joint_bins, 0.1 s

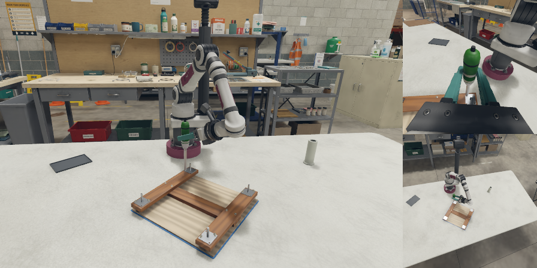R joints -17 47 93 -69 131 -62, 252 -11 940, -70 -58 -40, -64 77 0, 31. Camera 1093 -66 1278, -92 13 -36, 13 99 2

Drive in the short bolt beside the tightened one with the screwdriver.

128 128 128 128 128 128 0
